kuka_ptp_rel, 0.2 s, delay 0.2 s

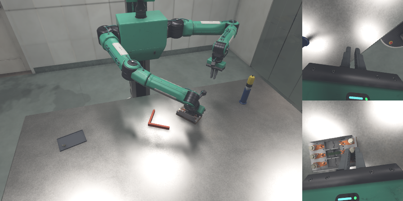R joints 83 -12 -102 39 -57 71 96, 648 204 53, -27 41 -87, 81 59 3, 14. L joints 83 81 -81 125 90 -92 -10, 434 401 153, 0 0 -100, -81 -58 1, 11. Torso joints 559. Base. Camera 1457 -287 943, -74 19 -65, 25 97 -1

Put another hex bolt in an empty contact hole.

R: PTP_REL {A1 -0.17, A2 -0.15, A3 -0.03, A4 -0.30, A5 -0.03, A6 -0.02, A7 -0.17}
R: GRIP(9.1)
